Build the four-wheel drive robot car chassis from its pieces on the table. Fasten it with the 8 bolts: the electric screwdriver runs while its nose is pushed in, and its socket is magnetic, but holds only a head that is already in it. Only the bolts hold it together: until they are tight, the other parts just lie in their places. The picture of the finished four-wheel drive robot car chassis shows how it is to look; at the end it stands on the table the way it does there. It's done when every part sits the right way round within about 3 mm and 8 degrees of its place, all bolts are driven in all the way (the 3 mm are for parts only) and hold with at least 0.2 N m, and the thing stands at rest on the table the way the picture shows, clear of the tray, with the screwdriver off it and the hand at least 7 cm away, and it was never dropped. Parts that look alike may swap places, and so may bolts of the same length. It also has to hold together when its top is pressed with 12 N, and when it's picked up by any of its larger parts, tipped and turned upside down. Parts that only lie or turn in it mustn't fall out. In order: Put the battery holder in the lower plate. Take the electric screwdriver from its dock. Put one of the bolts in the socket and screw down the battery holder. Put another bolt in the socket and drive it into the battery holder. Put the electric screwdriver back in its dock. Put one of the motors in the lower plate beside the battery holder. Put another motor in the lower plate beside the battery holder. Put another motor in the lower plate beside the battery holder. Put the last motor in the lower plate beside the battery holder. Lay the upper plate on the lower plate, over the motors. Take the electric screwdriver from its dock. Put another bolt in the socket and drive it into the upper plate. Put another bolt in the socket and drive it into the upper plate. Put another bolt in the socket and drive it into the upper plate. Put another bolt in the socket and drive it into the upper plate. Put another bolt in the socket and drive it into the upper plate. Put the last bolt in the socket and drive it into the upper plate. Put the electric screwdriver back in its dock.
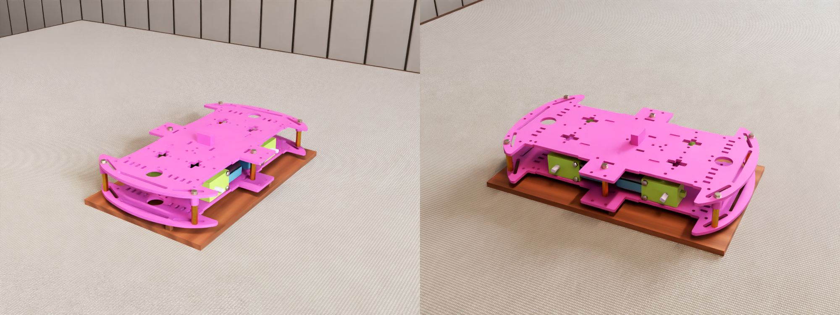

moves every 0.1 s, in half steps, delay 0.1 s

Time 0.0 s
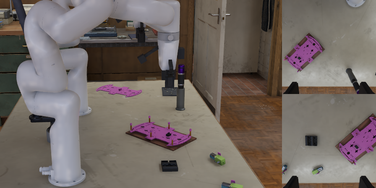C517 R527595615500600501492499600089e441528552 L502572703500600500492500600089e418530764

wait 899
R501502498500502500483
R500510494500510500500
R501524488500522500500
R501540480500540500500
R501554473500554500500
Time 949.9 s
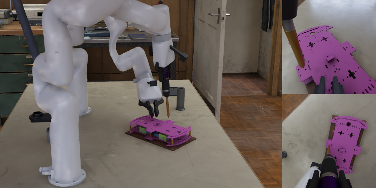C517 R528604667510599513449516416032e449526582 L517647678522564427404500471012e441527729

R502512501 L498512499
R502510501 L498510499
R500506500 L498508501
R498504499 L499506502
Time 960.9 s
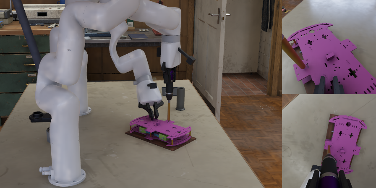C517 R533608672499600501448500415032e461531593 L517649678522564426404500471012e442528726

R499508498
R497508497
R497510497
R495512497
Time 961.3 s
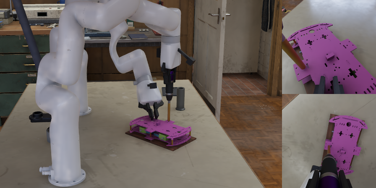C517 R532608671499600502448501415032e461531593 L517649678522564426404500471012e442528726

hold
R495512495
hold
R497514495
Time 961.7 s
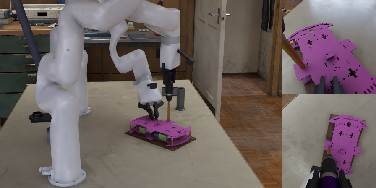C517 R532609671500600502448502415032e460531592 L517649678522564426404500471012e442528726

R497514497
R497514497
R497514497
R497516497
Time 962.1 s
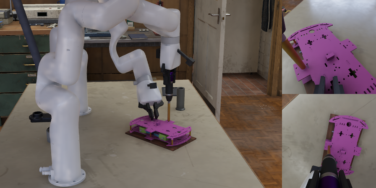C517 R532609671500600502448502415032e460531592 L517649678522564426404500471012e442528726

hold
hold
R495516497
hold
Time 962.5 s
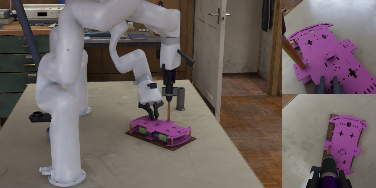C517 R532609671500600502448502415032e460531592 L517649678522564426404500471012e442528726

hold
R497516497
hold
hold
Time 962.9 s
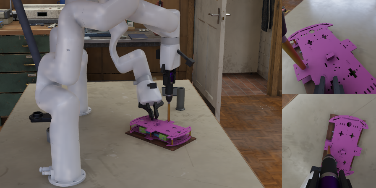C517 R532609671500600502448502415032e460531593 L517649678522564426404500471012e442528726

hold
hold
R497516497
hold
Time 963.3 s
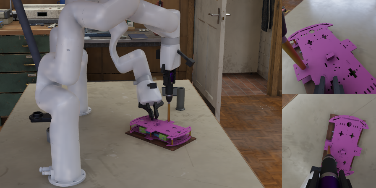C517 R532610671500600502448502415032e460531593 L517649678522564426404500471012e442528726

hold
R495516495
hold
hold
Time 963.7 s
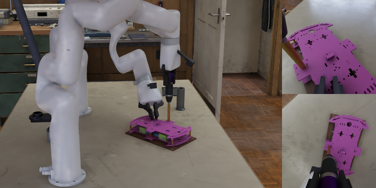C517 R532610671500600502448502415032e460531592 L517649678522564426404500471012e442528726

R497516497
hold
hold
hold
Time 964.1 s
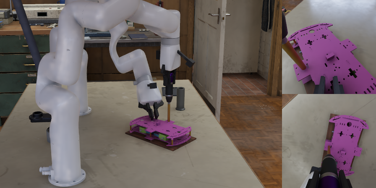C517 R532610671500600502448502415032e460531593 L517649678522564426404500471012e442528726

hold
R497516497
hold
hold
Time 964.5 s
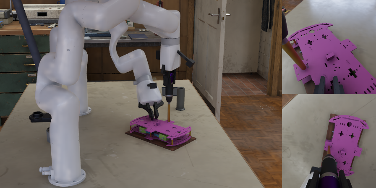C517 R532610671500600502448502415032e461531593 L517649678522564426404500471012e442528726

hold
R497516495
hold
hold
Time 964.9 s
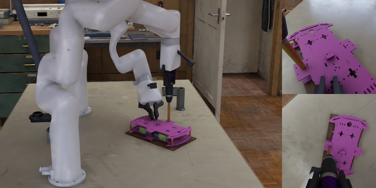C517 R532610671500600502448502415032e461531593 L517649678522564426404500471012e442528726

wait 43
R497510497
R497504497
R499498498
R499490498
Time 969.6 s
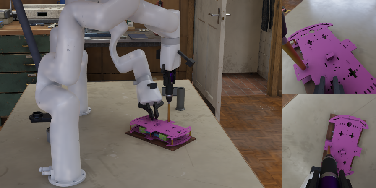C517 R532609671500600502448502415032e461531593 L517649678522564426404500471012e442528726

R501480498
R500462500 L499504502
R502442501 L499498502
R499440502 L500488500
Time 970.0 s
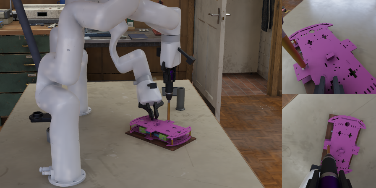C517 R532604671498600501448500415032e461531593 L517649678522564426404500471012e442528727

R500452500 L501480498
R500472500 L501480498
R500490500 L500490500
hold
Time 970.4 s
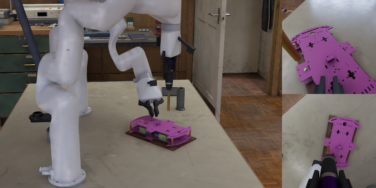C517 R532596671498600501448500415032e460531592 L517646678522564427404500471012e439527731

hold
hold
hold
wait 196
L499494504
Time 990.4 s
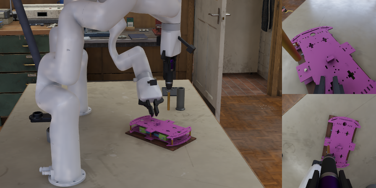C517 R532596671498600501448500415032e460531592 L517646678522564427404500471012e439527731

L495484511
L494472530500494506503
L496462548499482518500
L502464563498470531497
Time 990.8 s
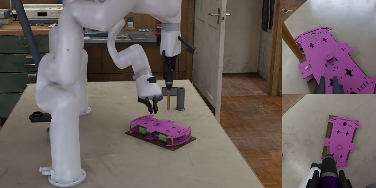C517 R532596671498600501448500415032e460531592 L516640684523565428407494465015e434526742

L507476562498462539500
L512486563497456545500
L514490564497452545500
L513490561499450543500
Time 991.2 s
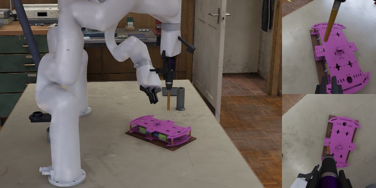C517 R532596671498600501448500415032e460531592 L518637697524570433425469441009e427526751

L513490559497450543500
L514488564497448543500
L513488561498448539500
L514490564496446538500
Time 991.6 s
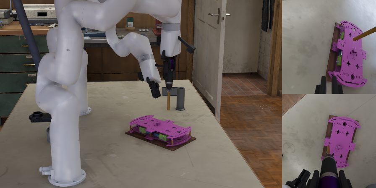C517 R532596671498600501448500415032e460531592 L521634710525577441466450420009e421527751

L514490564495446536500
L516490566497444536500
L513492561495446534500
L512496563496444532500
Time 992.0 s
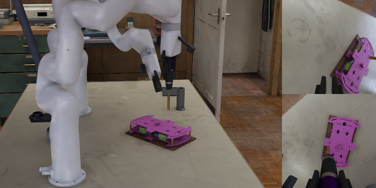C517 R532596671498600501448500415032e460531592 L524632724526582449516445418009e420526749

L512496563496442530500
L511498559497442528500
L513496559495442528500
L513498561495440528500
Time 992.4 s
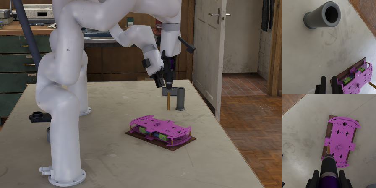C517 R532596671498600501448500415032e460531592 L526631738527587458561451438009e421526746

L515500562495440526500
L512504563496440524500
L512506563496440522500
L512506565496436522500
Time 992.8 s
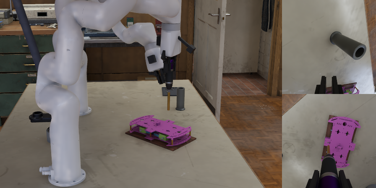C517 R532596671498600501448500415032e460531592 L529631754528591468592465481009e426525744

L512506563494436521500
L513508561495438519500
L513512561495438517500
L514512564496438515500
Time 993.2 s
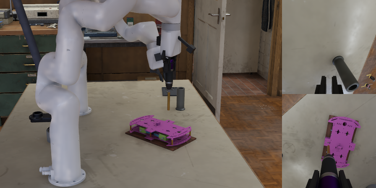C517 R532596671498600501448500415032e460531592 L532633766527593477595478523009e433526743

L512514565496436515500
L514514566496434514500
L516518566495436511500
L516518566496436509500
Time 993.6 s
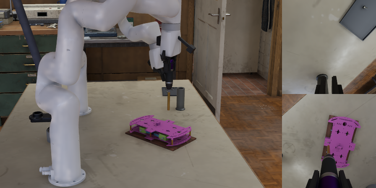C517 R532596671498600501448500415032e460531592 L535636780526596486574490567009e442527743

L511516561496436507500
L513514561497434505500
L512516563497434503500e545514495
L511518561498436501500
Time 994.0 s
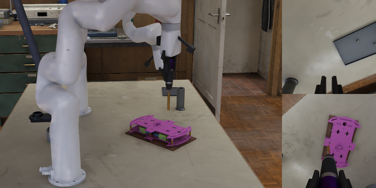C517 R532596671498600501448500415032e460531592 L538640795525597495533496594009e451530743

L513518561498434501500
L513518561498434499500
L513522559499436498500
L509532552499446498500
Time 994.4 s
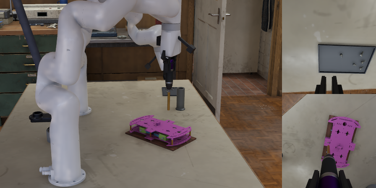C517 R532596671498600501448500415032e460531592 L541644808524597505484499599009e462535743

L507548537499464498500
L505548520501482498500
L503536505500492500500
L501516502
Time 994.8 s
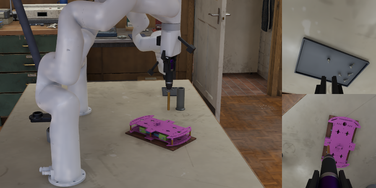C517 R532596671498600501448500415032e460531592 L542653815523597510460500592009e470540744

L501508498
hold
hold
hold
hold
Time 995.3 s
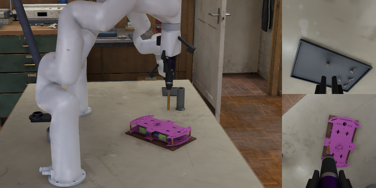C517 R532596671498600501448500415032e460531592 L542655815523597510460500592009e471540744

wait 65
L500506500
L501514498499502504500
L501522496498504506500
L502524499497504505500
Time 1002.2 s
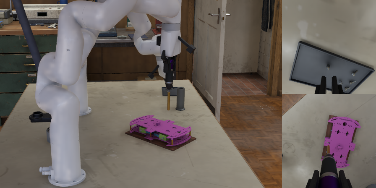C517 R532596671498600501448500415032e460531592 L543657815522597509462500592009e473542744

L499526502497502505500
L502516501
L501510498
L496508499
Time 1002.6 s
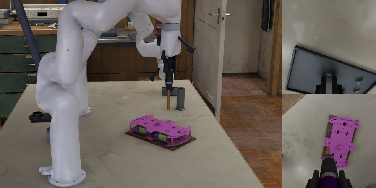C517 R532596671498600501448500415032e460531592 L542662815519598508462500593009e475544745

hold
L501504498500500500491
hold
L501498498
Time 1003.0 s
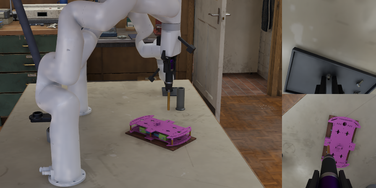C517 R532596671498600501448500415032e460531592 L542662815519598508462500593006e475544745

L501504498
hold
hold
hold
